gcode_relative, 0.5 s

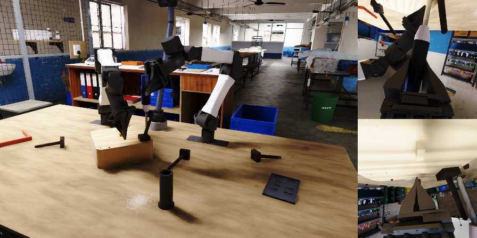R 397 64 862, 29 55 -78, -88 47 0, 0. L 324 120 1028, 74 -52 -43, 57 82 -2, 34. Camera 1135 604 1220, -88 -37 -30, -39 92 2

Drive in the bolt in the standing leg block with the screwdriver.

T2 G91 G1 X0.8 Y0.5 Z-1.5 A-0.3 B-0.1 C0.3 S23.6
